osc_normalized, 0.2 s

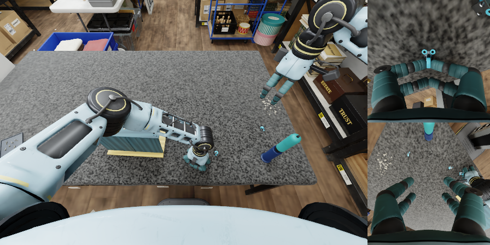R 452 -291 1099, 0 0 -100, -71 71 0, 56, tips 18 -36 131, 19 36 131, -19 36 131, -19 -36 131. L 317 -54 768, -11 7 -99, -52 -86 0, 3, tips 18 9 109, 19 -10 109, -19 -6 108, -19 6 108. Base. Head 0 58. Camera 123 -2 1445, 53 0 -85, 0 -100 0

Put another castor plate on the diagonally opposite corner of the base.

[0.000, 0.000, 0.000, 0.000, 0.000, 0.000, -0.01, 0.000, 0.000, 0.000, 0.000, 0.000, 0.000, 0.000, 0.000, 0.000, 0.000, 0.000, 0.000, 0.005, 0.001, 0.061, 0.000, 0.000, 0.000, 1.00, 0.000, 0.000, 0.000, 0.000, 0.000, 0.000, 0.000, 0.000, 0.000, 0.000, 0.000, 0.000, 0.000, 0.000, 0.000, 0.000, 0.000]
